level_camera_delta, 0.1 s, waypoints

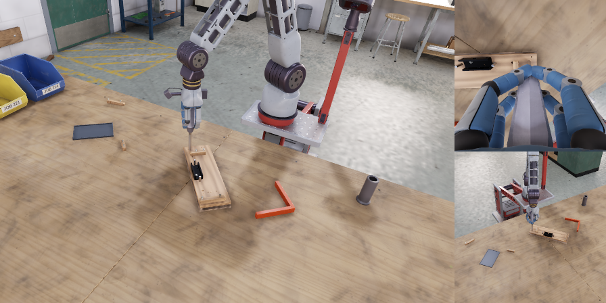R -73 629 993, 0 100 1, -27 -1 96, 0, tips 21 -3 144, 18 7 144, -18 3 145, -18 -7 145. Base. Camera 764, 5 59 80, 100 -9 0

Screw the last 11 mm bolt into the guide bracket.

R501484496500500500500t497523485i500466476m500466474r500534476 B500500500
